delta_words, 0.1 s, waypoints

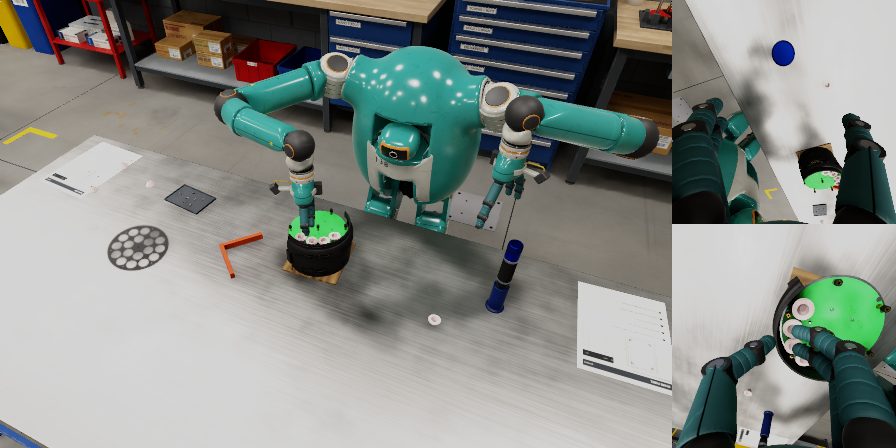R -81 826 905, 3 100 -8, 2 8 100, 17, tips 0 -18 145, 12 16 146, -12 17 146. L 366 695 826, 0 100 0, -69 0 -72, 126, tips 0 76 146, 12 -74 147, -12 -74 147. Base. Camera 1007, 0 67 74, 100 1 0

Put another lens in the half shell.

R right 2 away 1 tipaway 0 open 1t500500500i500500500m500500500 L right 2 away 1 tipleft 1 close 1t500500500i500501500m500501500 B511490500
